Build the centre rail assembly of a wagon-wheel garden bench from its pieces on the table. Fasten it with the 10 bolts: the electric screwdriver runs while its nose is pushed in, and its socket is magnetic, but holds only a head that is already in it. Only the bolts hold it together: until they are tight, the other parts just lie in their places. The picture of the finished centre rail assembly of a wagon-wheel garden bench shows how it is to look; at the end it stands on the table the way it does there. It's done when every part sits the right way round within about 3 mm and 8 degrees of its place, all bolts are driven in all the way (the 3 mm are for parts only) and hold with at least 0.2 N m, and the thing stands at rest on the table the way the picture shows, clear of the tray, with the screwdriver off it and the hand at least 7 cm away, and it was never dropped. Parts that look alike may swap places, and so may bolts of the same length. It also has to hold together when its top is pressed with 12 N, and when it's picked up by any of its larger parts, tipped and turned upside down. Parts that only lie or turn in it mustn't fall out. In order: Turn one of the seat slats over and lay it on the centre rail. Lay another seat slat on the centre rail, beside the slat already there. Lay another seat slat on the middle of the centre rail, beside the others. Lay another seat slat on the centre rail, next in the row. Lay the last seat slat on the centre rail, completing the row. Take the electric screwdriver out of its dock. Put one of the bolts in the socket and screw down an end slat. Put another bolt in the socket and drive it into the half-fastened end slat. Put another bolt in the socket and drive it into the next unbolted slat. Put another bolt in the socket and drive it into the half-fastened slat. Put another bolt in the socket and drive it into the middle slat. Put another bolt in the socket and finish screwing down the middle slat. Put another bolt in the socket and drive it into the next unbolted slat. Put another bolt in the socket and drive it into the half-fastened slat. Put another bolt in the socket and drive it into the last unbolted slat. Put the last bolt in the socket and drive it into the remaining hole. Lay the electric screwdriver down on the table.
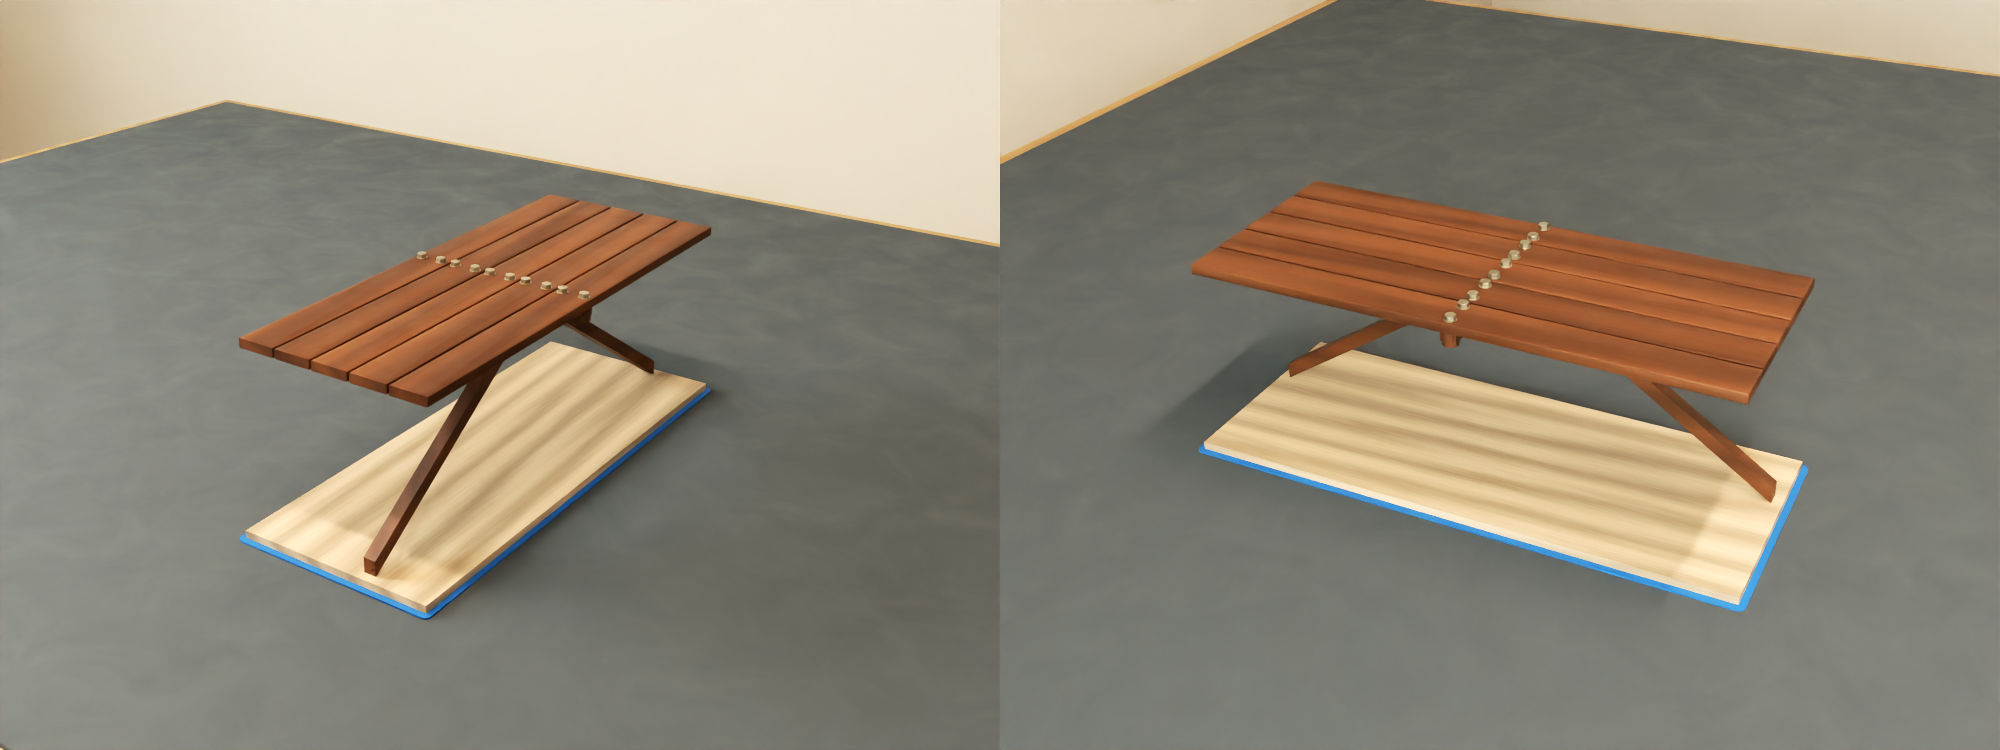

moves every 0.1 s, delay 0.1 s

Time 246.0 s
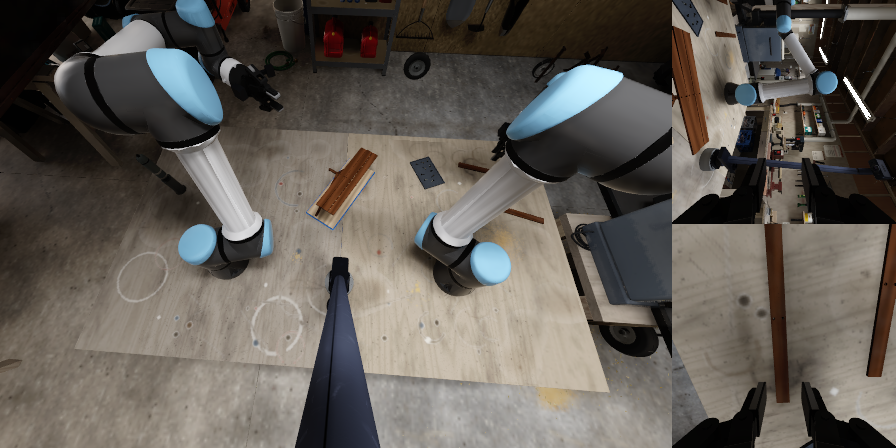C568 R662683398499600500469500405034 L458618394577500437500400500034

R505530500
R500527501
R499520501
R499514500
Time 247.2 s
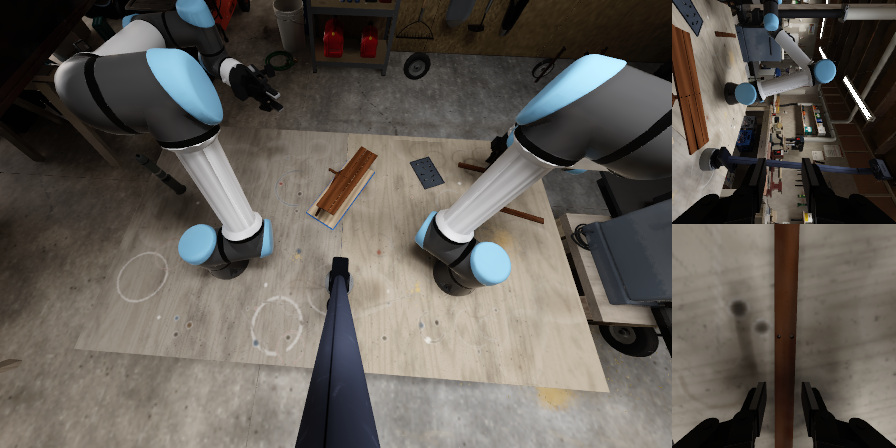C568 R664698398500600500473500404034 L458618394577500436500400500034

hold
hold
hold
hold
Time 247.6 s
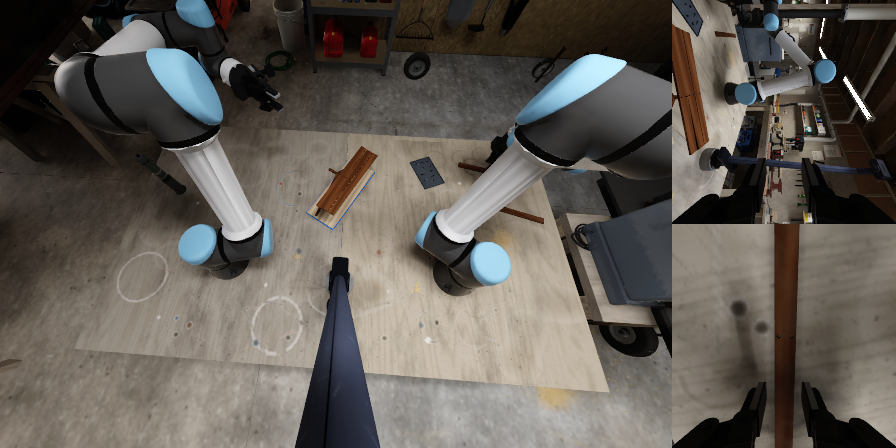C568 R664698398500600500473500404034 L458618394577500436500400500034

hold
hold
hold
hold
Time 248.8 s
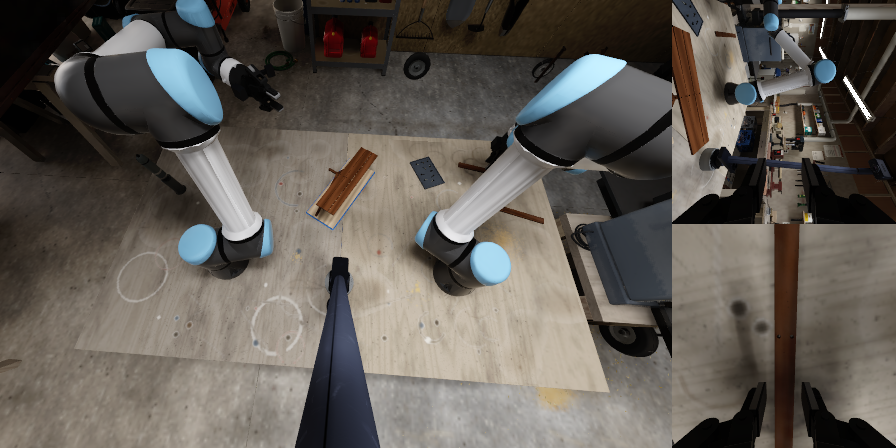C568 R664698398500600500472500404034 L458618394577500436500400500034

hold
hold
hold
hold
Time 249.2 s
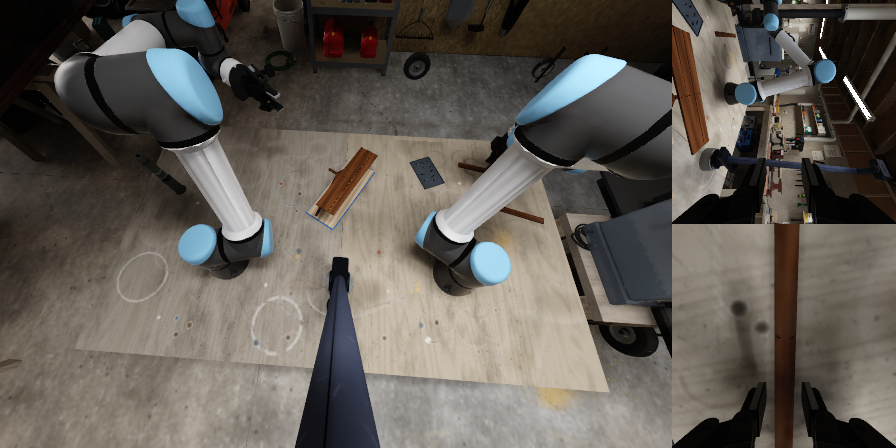C568 R664698398500600500472500404034 L458618394577500436500400500034

hold
hold
hold
hold
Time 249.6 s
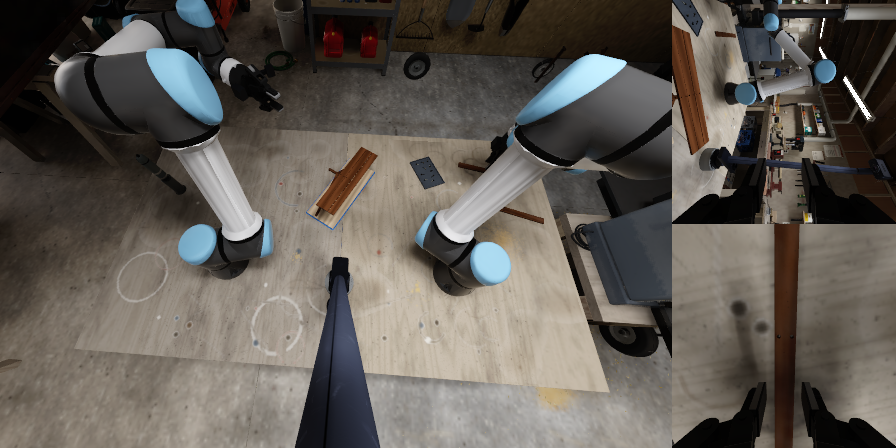C568 R664698398500600500472500404034 L458618394577500436500400500034

hold
hold
hold
hold
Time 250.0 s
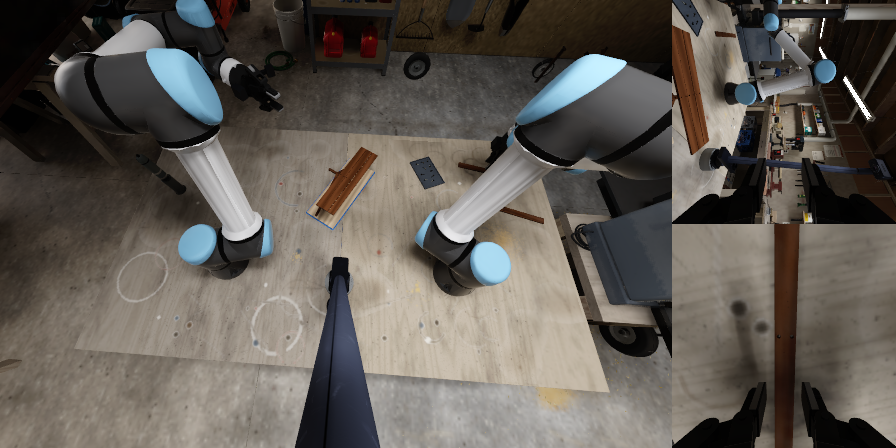C568 R664698398500600500472500404034 L458618394577500436500400500034

hold
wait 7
R501501499
R503503499
R503504499
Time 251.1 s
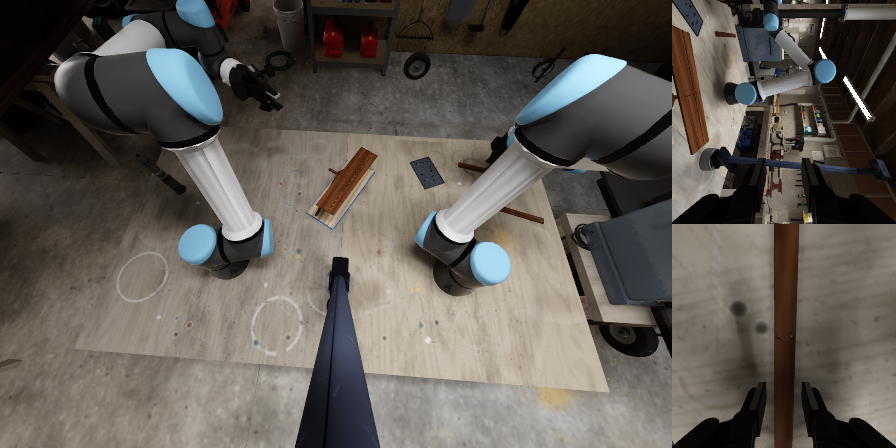C568 R665699398500600500473500404034 L458618394577500436500400500034

R503504499500501500500
R502503499
R502504499
R502505499
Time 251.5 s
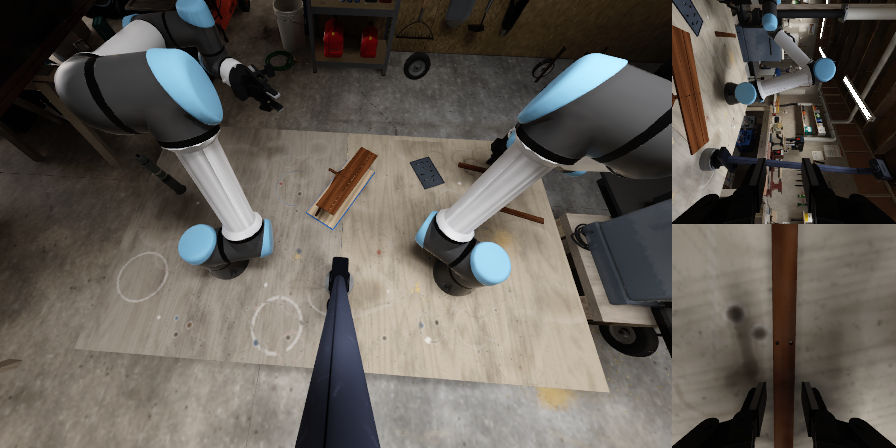C568 R666700398500600500472500404034 L458618394577500436500400500034

R502505499
R501505500
R500505500
R500506500
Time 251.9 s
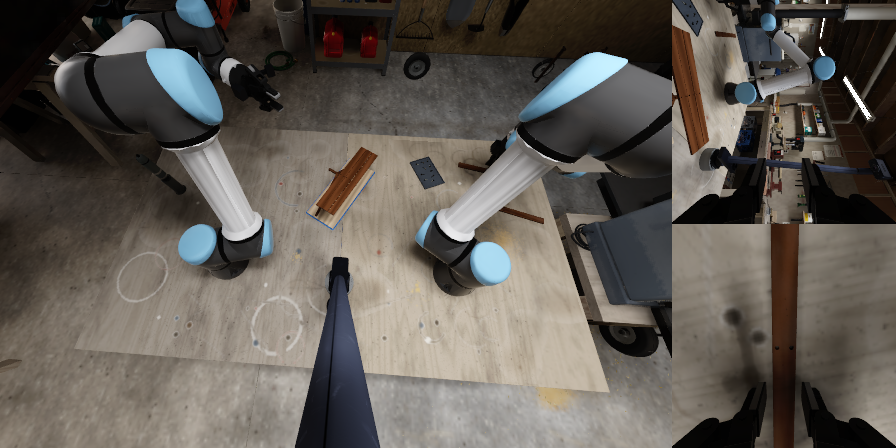C568 R666703397500600500472500404034 L458618394577500436500400500034

R500506500
R500506500
R500505500
R500504500
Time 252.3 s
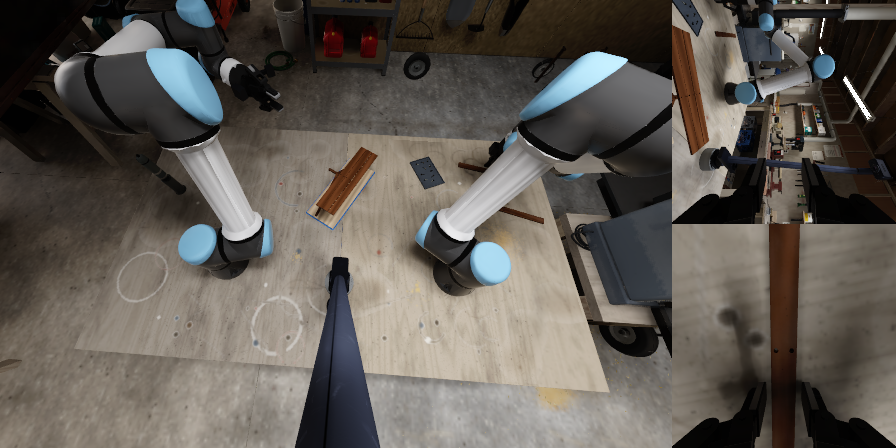C568 R666705397500600500472500404034 L458618394577500436500400500034

R500504500
R500504500
R500504500
R500503500
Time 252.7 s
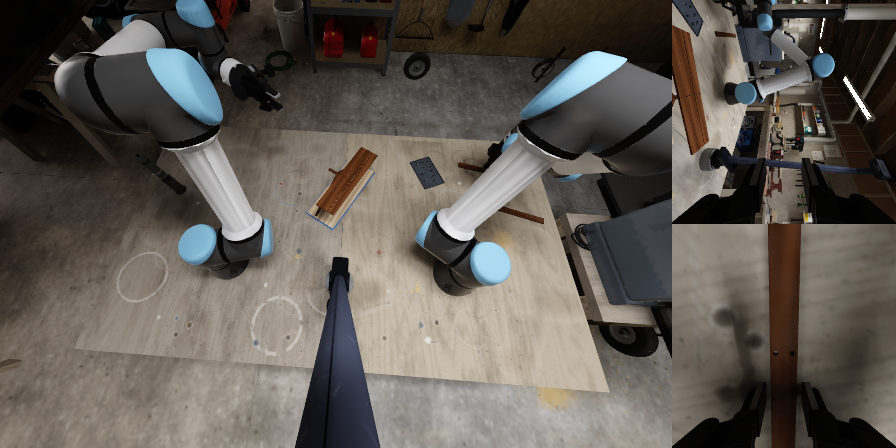C568 R666707397500600500472500404034 L458618394577500436500400500034

R500500500500500500480
hold
hold
hold
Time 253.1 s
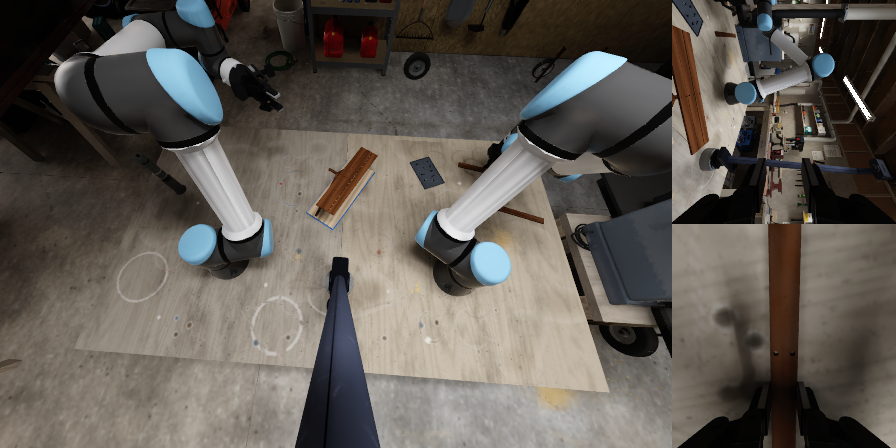C568 R666706398500600501472501404023 L458618394577500436500400500034

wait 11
R500499500 L501500500500500501505
R500495500 L502499499501500504500
R500489500 L504499499502501507496
R500483500 L507499498503501511500
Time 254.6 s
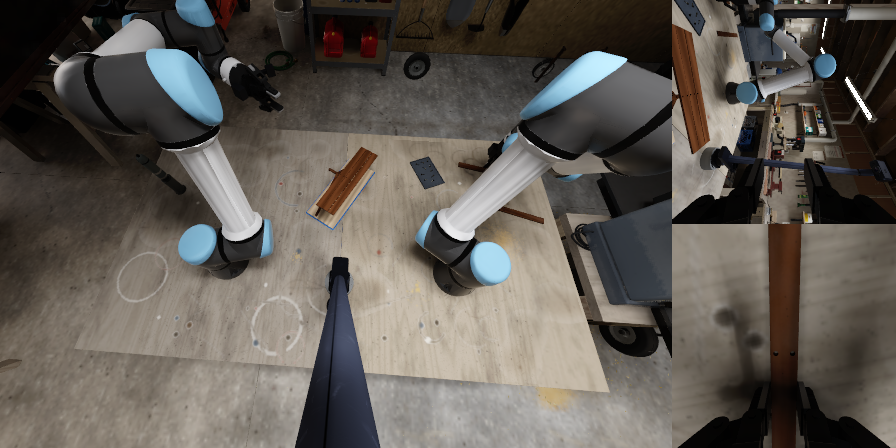C568 R666706397500600500472500404023 L458618394577502436503400499039

R500477500 L510499498504500515500
R498470500499500501500 L513497497506498519500
R492467500497501502500 L516497497508496522500
R479467499493503505500 L519496496510492525500
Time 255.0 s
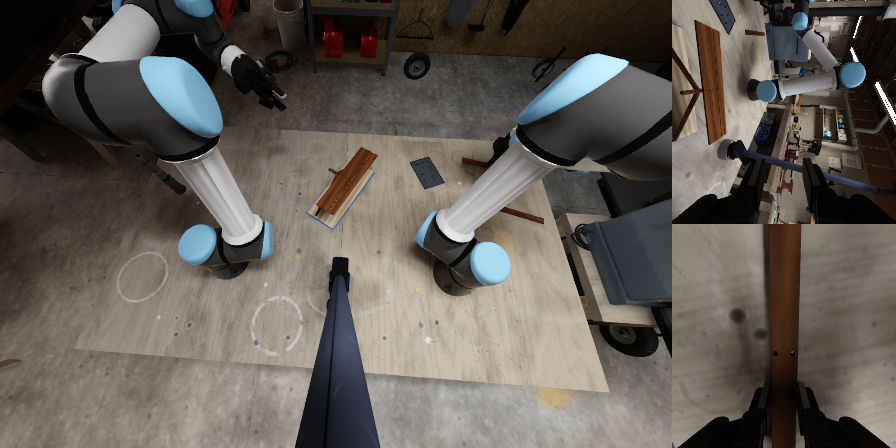C568 R666694397499600500471500404023 L463617393574527438528404492036

R466470498489505508500 L522496496512487526500
R458472498487506510500 L524494496515481525500
R454474498485506512500 L526493496516476522500
R453474498485506512500 L527492496517472517500
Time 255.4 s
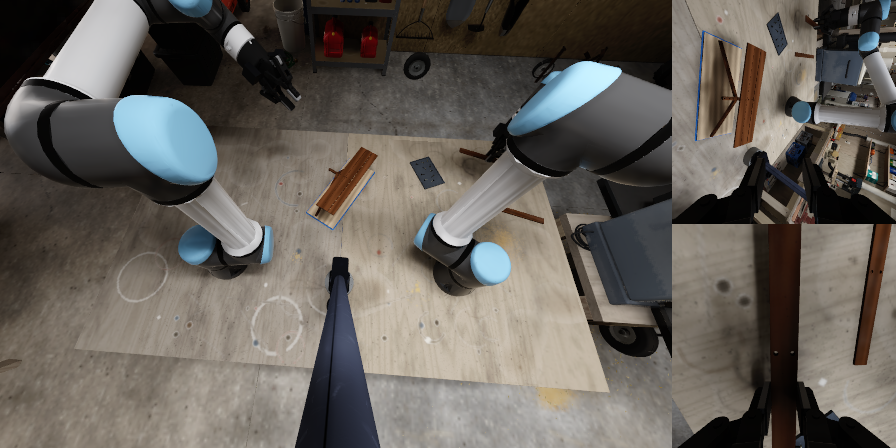C568 R651682397487598485465482408023 L473615392568562461562423487036

R454475498485507512500 L526492497518470509500
R453474499485507513500 L527490495518468501500
R454475499485506513500 L527490495517469493500
R455477500485506512500 L526490496516472487500
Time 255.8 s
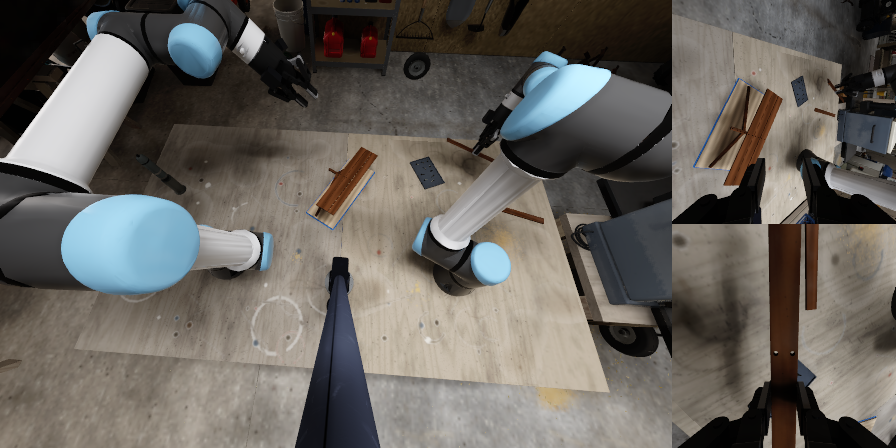C568 R633672396472591470462461416023 L484612391568573500573432498036

R457478501486506511500 L523490496514476482500
R459479501486506511500 L523490496512480477500
R460479500486506511500 L523491496510484473500
R461480499487506511500 L521494496508490472500
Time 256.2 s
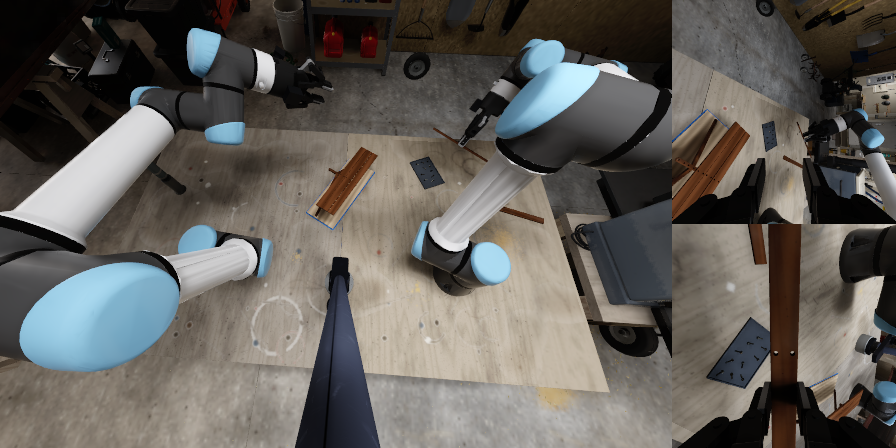C568 R613660397454576454463437432023 L496606389577547542549413507036

R461479499487506511500 L520495496507494471500
R459478499486507511500 L519504496506497472500
R457477499486507512500 L516522496505500476500
R454475500485507513500 L513539498503502482500
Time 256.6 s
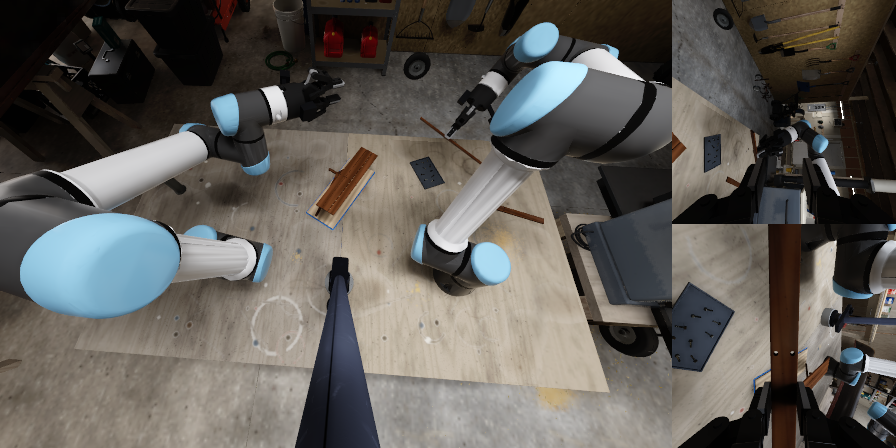C568 R598652396441562447467423446023 L503605387584515552516401503036

R454475500485507513500 L510545501502502490500
R454475501485507512500 L513540506
R454475502485507512500 L520526512
R453475502484507513500 L523514515
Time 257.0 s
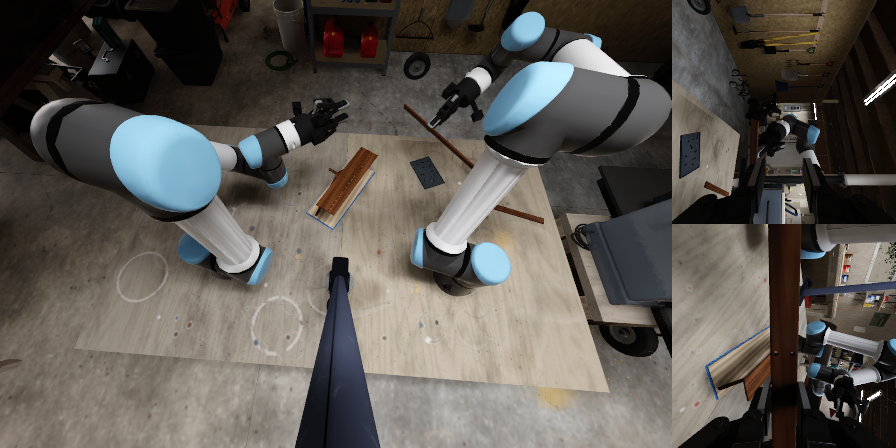C568 R575640396426536443479407469023 L509623388586500552500400500036

R454476502485507513500 L521505513
R454477500486507512500 L517502510
R454478498487507511500 L512501507
R457483494489506509500 L507500505
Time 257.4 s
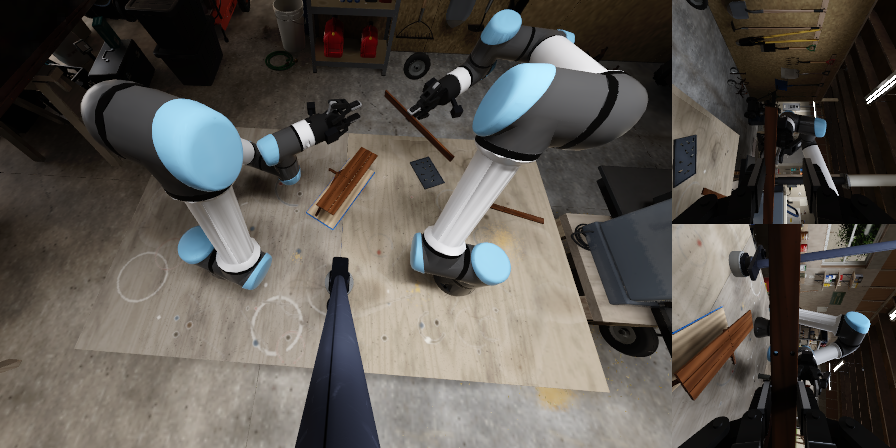C568 R558630396418514445491401488023 L517624393586499551499400500036

R463490490492504506500
R470496488496502503500
R476499488
R482500489
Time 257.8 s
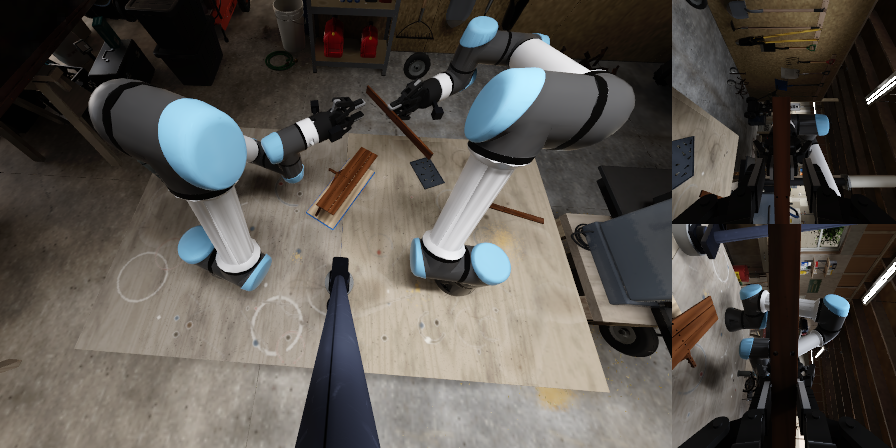C568 R540625392414500449500400500023 L519624394586499551499400500036

R487501492
R493501495
R497500498
hold
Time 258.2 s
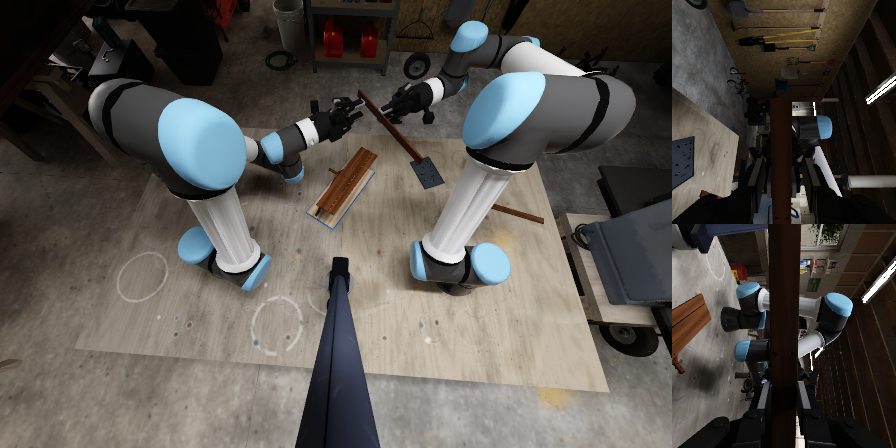C568 R535625389414500449500400500023 L519624394586499551499400500036

hold
hold
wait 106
L501501501
L503501502
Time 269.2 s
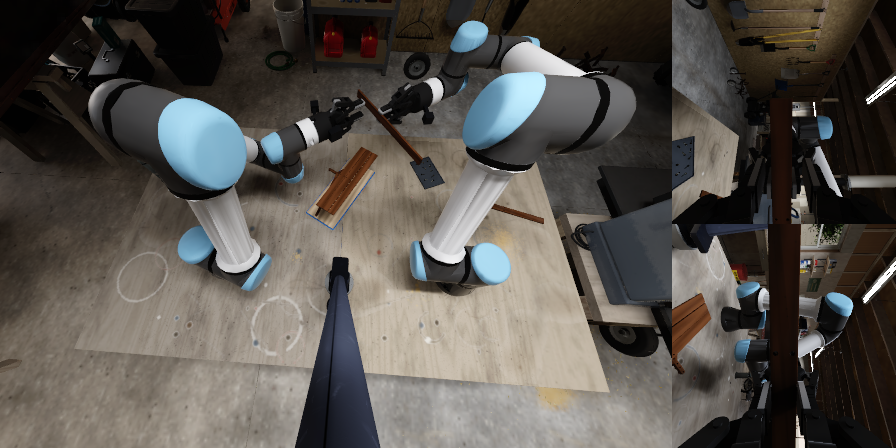C568 R535625389414500449500400500023 L519624394586499551499400500036

L505501504
L506501505
L506501505
L507501504
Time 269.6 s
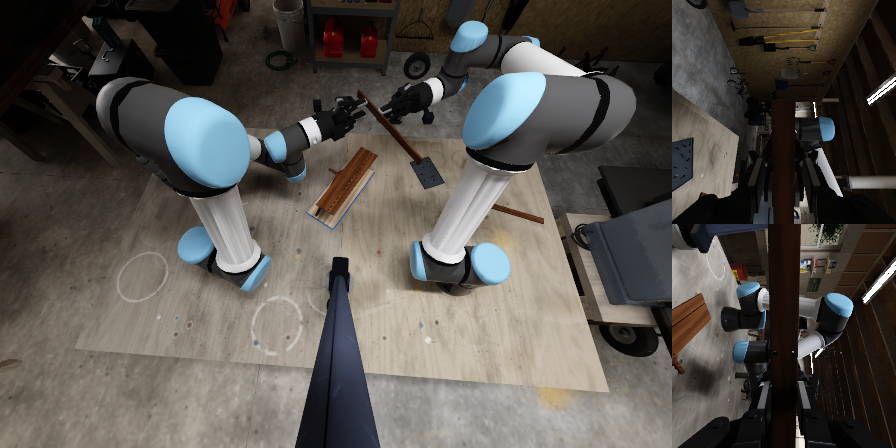C568 R535625389414500449500400500023 L521625396586499551499400500036

L507501504
L507500504
L505500503
L504500502500500500480
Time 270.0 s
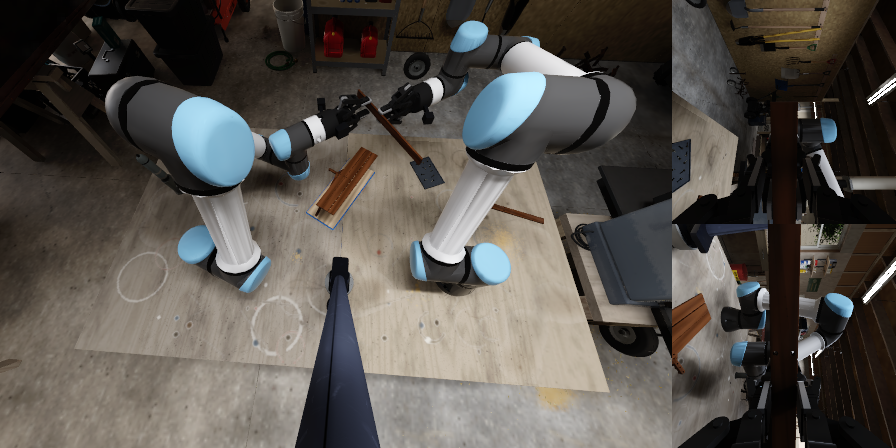C568 R535625389414500449500400500023 L524625398586500551499400500036

hold
hold
hold
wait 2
L500500501500500500490
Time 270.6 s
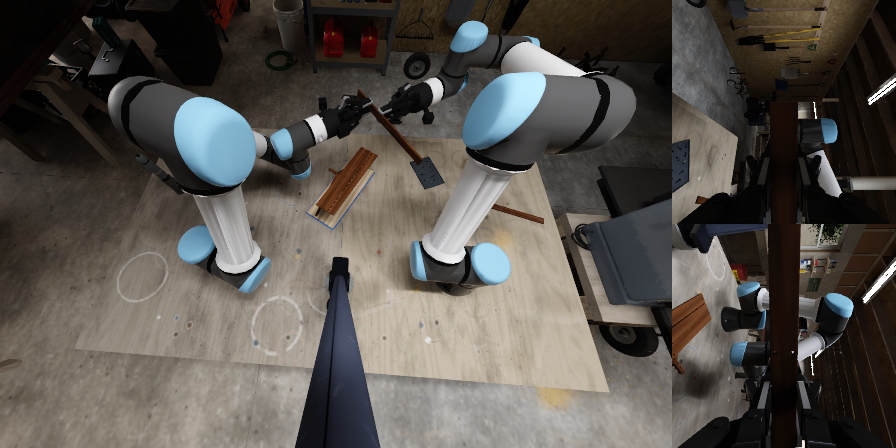C568 R535625389414500449500400500023 L525625398586499551499400500023

hold
hold
L500500500
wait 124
R500500500500500500514
R500500500500500500511
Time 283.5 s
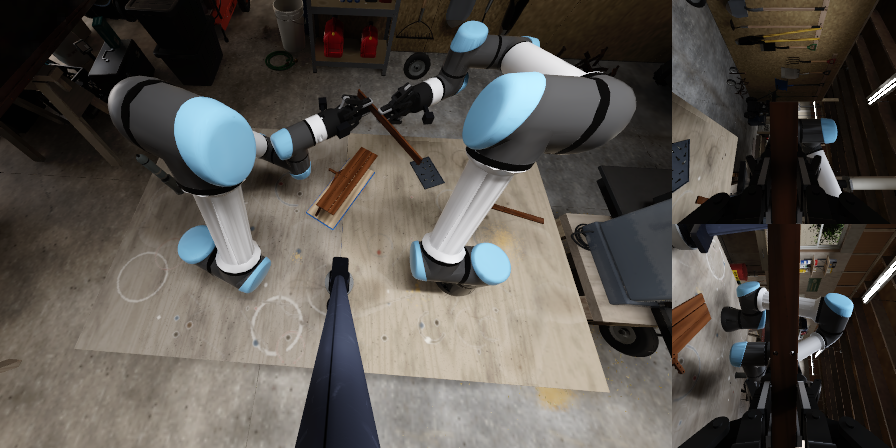C568 R535625389414500449500400500023 L525625398586499551499400500023

hold
hold
hold
R503501501 L498500498
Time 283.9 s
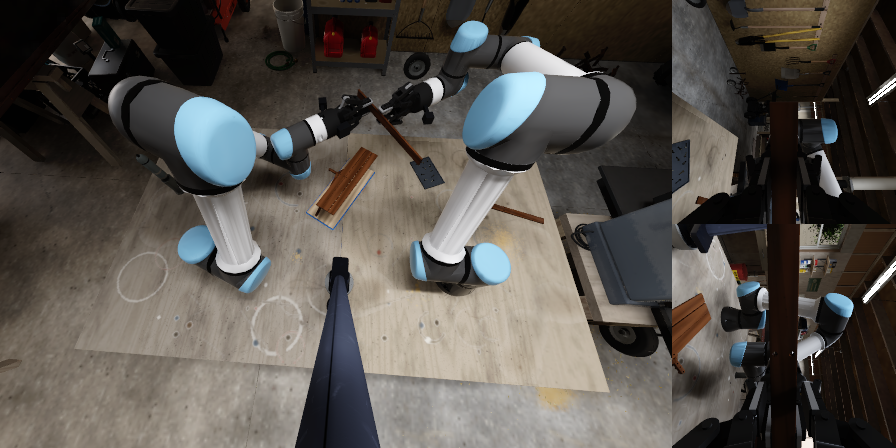C568 R535625389414500449500400500034 L525625398586500551499400500023

R506501503 L494500496
R512501507 L489500493500501501500
R517500510 L485501491500502503500
R523501512501500499500 L487506493501504509500
